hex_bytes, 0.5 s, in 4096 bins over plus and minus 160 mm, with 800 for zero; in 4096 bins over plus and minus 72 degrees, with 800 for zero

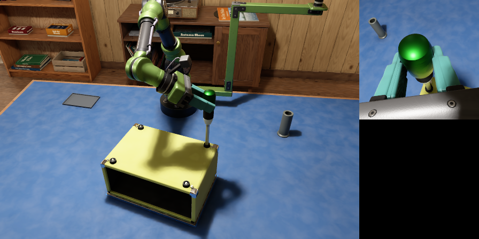R 74 499 725, 85 53 4, 4 0 -100, 37. Camera 814, -1 61 79, 100 1 0

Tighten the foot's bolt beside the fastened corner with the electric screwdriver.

7F07F17F6800800800FF5
